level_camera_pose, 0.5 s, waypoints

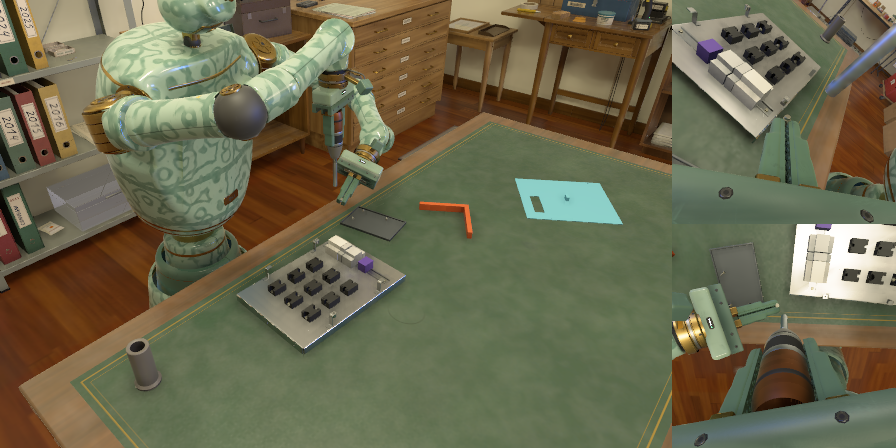R -7 499 1074, 1 100 -1, -45 0 -89, 38. L 12 674 1089, -44 42 -79, -89 -32 33, 2. Base. Camera 775, 0 57 82, 100 1 0
R498625519501600499455500411038 L503668522456542421411468533002 B500500500

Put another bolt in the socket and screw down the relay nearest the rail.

R498624519501600499455500411028 L500667521448518416415499553000
